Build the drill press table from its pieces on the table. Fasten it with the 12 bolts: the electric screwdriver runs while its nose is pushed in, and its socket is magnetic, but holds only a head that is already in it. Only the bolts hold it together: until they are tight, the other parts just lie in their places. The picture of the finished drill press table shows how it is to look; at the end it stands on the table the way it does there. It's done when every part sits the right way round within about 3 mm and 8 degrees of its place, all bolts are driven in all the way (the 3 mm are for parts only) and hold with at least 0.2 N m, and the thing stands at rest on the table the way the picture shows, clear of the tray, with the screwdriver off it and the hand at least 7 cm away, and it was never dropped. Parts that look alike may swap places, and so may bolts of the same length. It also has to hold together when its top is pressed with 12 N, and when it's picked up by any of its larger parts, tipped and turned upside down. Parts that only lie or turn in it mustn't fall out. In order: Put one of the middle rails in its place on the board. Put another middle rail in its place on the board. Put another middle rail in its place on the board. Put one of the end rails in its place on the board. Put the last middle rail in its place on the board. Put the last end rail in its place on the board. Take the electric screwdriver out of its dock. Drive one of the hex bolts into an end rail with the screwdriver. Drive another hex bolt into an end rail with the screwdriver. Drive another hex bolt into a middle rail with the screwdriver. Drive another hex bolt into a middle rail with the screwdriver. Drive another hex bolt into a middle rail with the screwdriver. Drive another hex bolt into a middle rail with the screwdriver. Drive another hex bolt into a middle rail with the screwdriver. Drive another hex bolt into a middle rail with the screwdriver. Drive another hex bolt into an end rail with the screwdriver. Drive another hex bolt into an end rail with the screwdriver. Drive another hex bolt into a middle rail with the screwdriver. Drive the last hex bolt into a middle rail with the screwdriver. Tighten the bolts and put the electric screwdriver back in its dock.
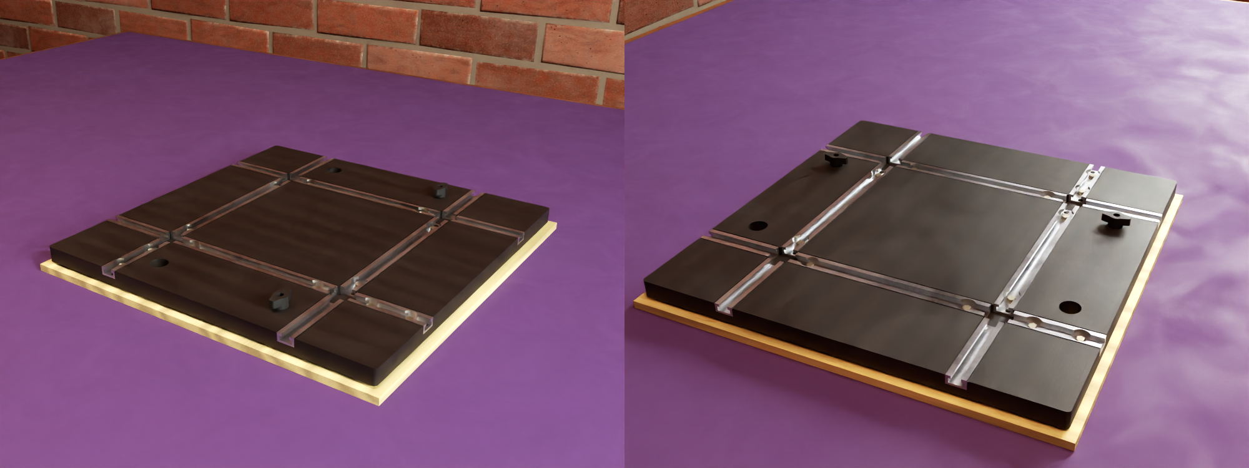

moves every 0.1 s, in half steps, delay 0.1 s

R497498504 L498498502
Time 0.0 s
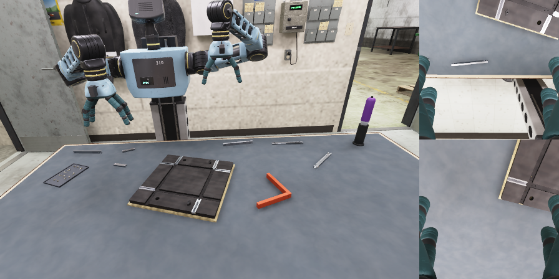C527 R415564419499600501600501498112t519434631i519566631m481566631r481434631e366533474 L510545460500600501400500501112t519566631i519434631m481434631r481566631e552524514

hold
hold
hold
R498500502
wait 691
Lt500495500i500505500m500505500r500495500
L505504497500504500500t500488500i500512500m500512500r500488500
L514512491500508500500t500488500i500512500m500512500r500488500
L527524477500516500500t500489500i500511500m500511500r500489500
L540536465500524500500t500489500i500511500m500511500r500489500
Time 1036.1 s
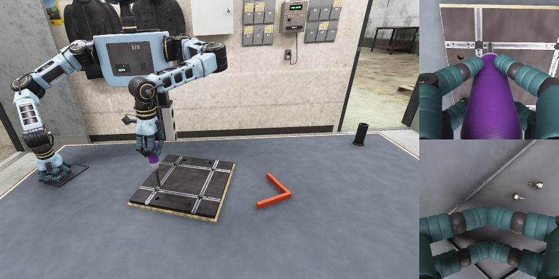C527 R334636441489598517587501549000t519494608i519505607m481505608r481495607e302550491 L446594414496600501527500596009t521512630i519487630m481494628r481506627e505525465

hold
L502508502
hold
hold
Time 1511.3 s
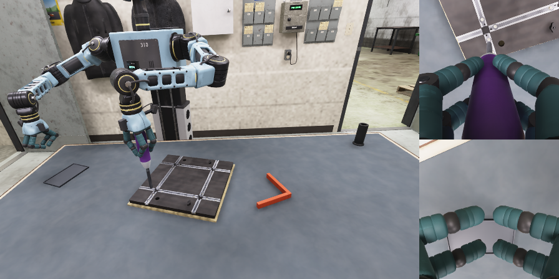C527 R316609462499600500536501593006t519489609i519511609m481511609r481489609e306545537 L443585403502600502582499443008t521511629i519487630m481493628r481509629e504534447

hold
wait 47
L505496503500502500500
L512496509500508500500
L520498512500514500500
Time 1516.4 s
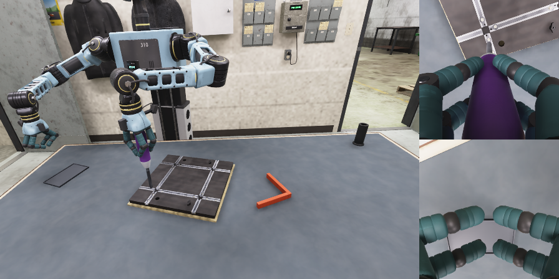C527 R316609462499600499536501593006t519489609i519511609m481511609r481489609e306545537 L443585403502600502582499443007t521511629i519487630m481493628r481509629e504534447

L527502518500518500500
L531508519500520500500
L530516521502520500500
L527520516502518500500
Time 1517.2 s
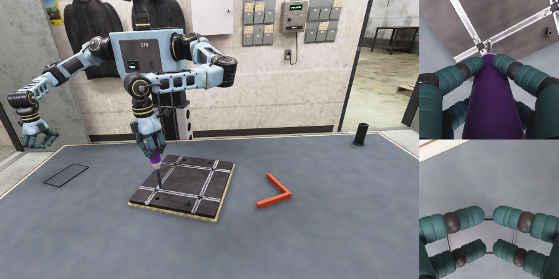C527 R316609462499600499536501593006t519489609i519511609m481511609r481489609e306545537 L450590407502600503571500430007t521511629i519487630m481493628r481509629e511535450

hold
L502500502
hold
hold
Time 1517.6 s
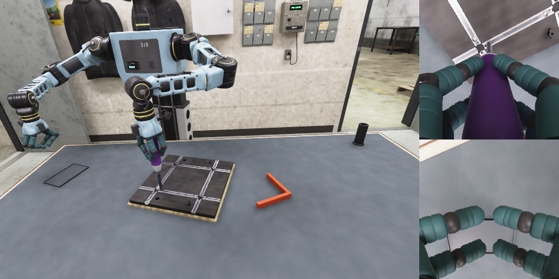C527 R316609462499600499536501593006t519489609i519511609m481511609r481489609e306545537 L451592407502600502571500430007t521511629i519487630m481493628r481509628e511536450

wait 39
L502498502
L502500502
L504502503
L504504501
L502504500
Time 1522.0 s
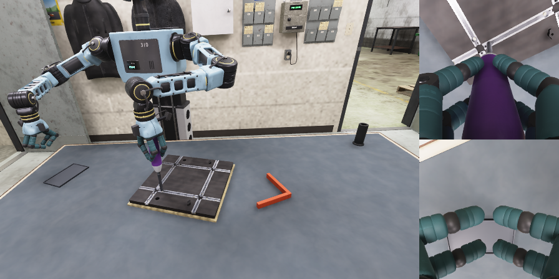C527 R316609462499600499536501593006t519489609i519511609m481511609r481489609e306545537 L451593407502600502571500430007t521511629i519487630m481493628r481509628e511536450

L502504500
L502504502
L502504502
L502504502
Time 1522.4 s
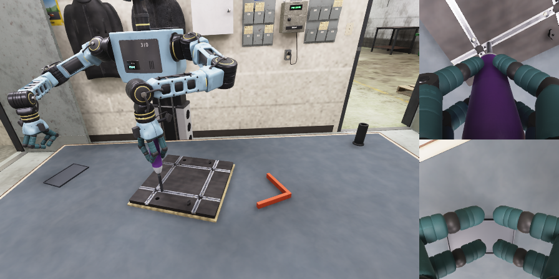C527 R316609462499600499536501593006t519489609i519511609m481511609r481489609e306545537 L451594407502600502571500430007t521511629i519487630m481493628r481509628e511536451

L500506502
L500508502
L502510502
L502510500
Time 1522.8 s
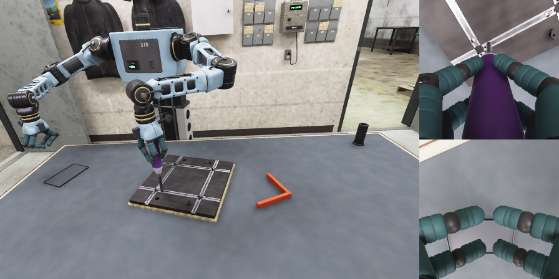C527 R316609462499600499536501593006t519489609i519511609m481511609r481489609e306545537 L451595407502600502571500430007t521511629i519487630m481494628r481509628e511537451

hold
L502508502
hold
hold
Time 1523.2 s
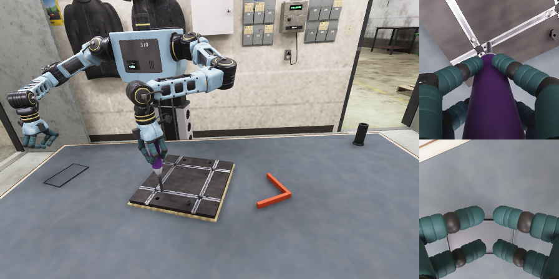C527 R316609462499600499536501593006t519489609i519511609m481511609r481489609e306545537 L451595407502600502572500430007t522510629i519487630m481494628r481509628e511537451

hold
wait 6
Lt497490496i500520491m500512494r500485493
Lt497493497i500514494m500507496r500490496
Lt497496499i500510497m500503499r500494498
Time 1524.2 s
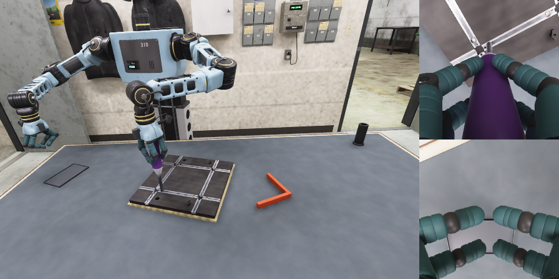C527 R316609462499600499536501593006t519489609i519511609m481511609r481489609e306545537 L451595407502600502571500430007t522510629i519487630m481494628r481509628e511537451

Lt497498499i500507497m500501499r500497499
Lt497499500i500505499m500499501r500499500
Lt497499500i500504499m500498501r500500501
Lt497499500i500503499m500497501r500501501
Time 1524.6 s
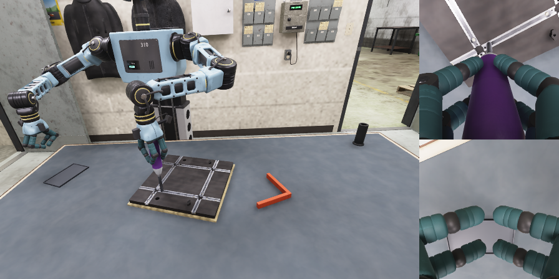C527 R316609462499600499536501593006t519489609i519511609m481511609r481489609e306545537 L451595407503600502571500430009t521512630i519486630m481492628r481510629e511537451

Lt497500500
Li500502499m500497501r500502501
hold
Li500501500m500496502r500503501
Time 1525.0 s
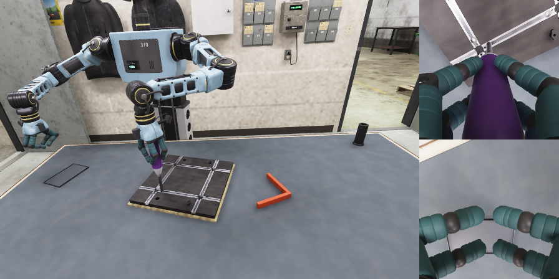C527 R316609462499600499536501593006t519489609i519511609m481511609r481489609e306545537 L451595407503600502571500430010t521512630i519486630m481492629r481510629e511537451

Lt498500500
hold
Lt498497499i500507497m500502499r500498499
Lt498492497i500515494m500509496r500490496
Lt498487494i500522489m500517491r500483491
L504506501
L504504503
L504500503
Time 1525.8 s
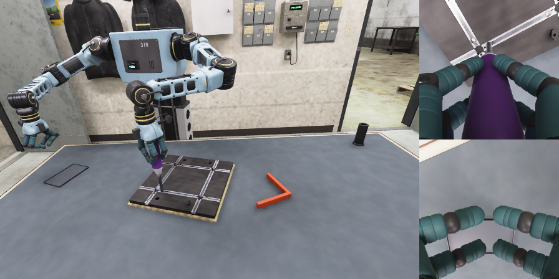C527 R316609462499600499536501593006t519489609i519511609m481511609r481489609e306545537 L451595407503600502571500430008t521511629i519487630m481493628r481509628e511537451

L502492502
L502482502
L502470502
L502456502
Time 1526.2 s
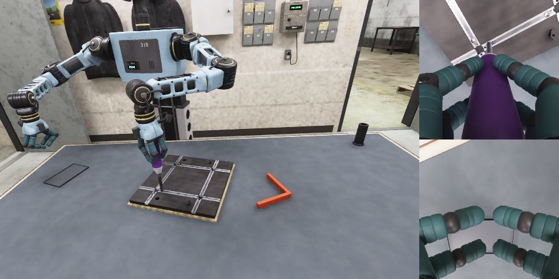C527 R316609462499600500536501593006t519489609i519511609m481511609r481489609e306545537 L451594407503600502571500430008t521511629i519487630m481493628r481509628e511537451

L502448502
L502454502
L500468502
L500482500
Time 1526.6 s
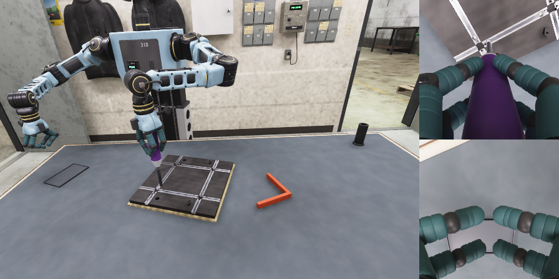C527 R316609462499600499536501593006t519489609i519511609m481511609r481489609e306545537 L451587407502600502571500430008t521511629i519487630m481493628r481509628e512534450

hold
hold
hold
hold
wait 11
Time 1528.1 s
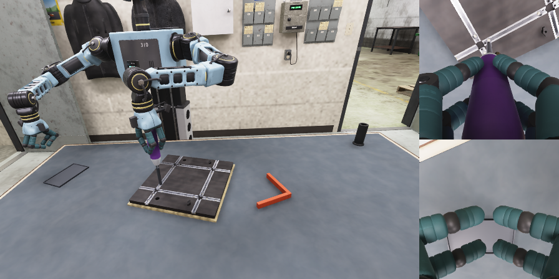C527 R316609462499600499536501593006t519489609i519511609m481511609r481489609e306545537 L451586407502600502571500430008t521511629i519487630m481493628r481509628e512534450

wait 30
L498496508
L495496515500498500500
L491498523500494500500e500496498
L488502528500492500500
L485508532500492500500
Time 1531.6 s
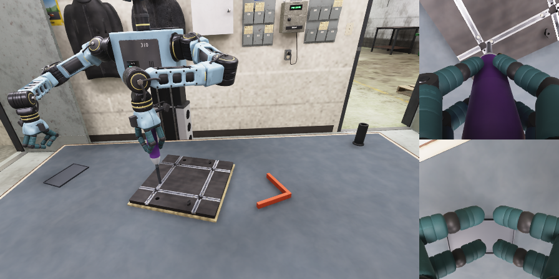C527 R316609462499600499536501593006t519489609i519511609m481511609r481489609e306545537 L450586409503600502572500431008t521511629i519487630m481493628r481509628e512534450

L485514532500492500500
L488522528
L494524519
L498522512500498500500
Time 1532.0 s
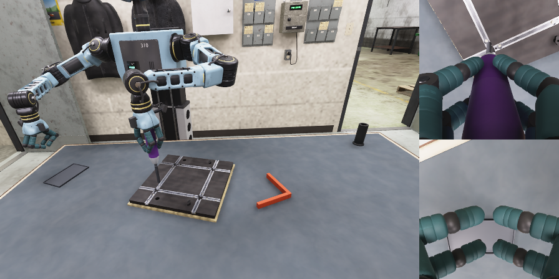C527 R316609462499600499536501593006t519489609i519511609m481511609r481489609e306545537 L447589414503600502575500434008t521511629i519487630m481493628r481509628e512535450

L499516504
L500510502
hold
hold
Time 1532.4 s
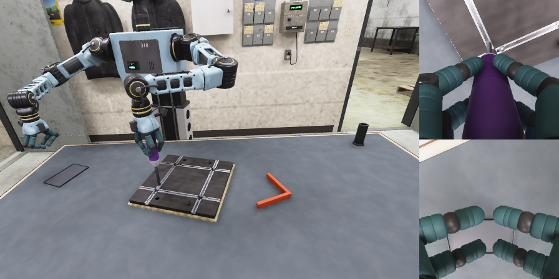C527 R316609462499600499536501593006t519489609i519511609m481511609r481489609e306545537 L447592415503600502576499435008t521511629i519487630m481493628r481509628e512536451

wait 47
L502498502
L500500502
L499502504
L499504504
